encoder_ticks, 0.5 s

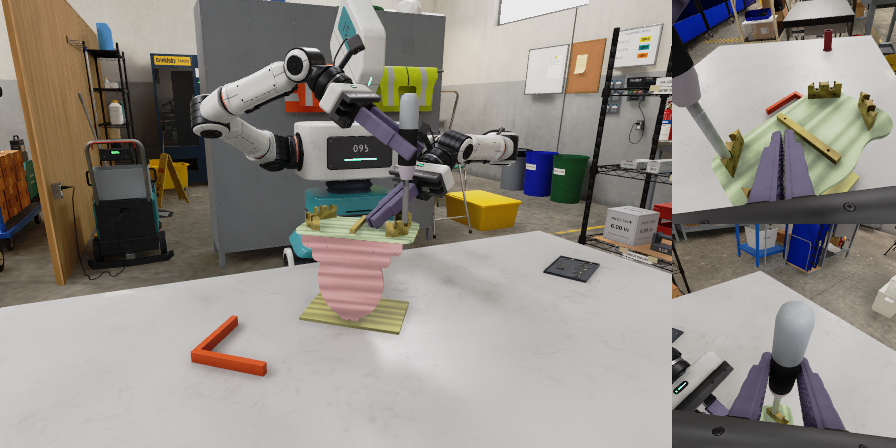R joints 116 38 -93 78 -69 52 -4, 656 -91 334, 58 59 -56, 70 -71 -1, 32. L joints 95 20 -88 79 -71 36 -18, 593 -130 195, 30 -82 -49, -94 -34 0, 4. Torso joints 207. Base. Camera 1328 -427 409, -92 27 -27, 29 96 0
3371,2481,995,2932,1262,2640,2008,32,3125,2276,1052,2950,1245,2454,1841,4,207,0,0,2048

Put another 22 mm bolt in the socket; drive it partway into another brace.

3370,2481,997,2927,1265,2644,2004,0,3125,2274,1049,2948,1244,2458,1842,7,206,0,0,2048
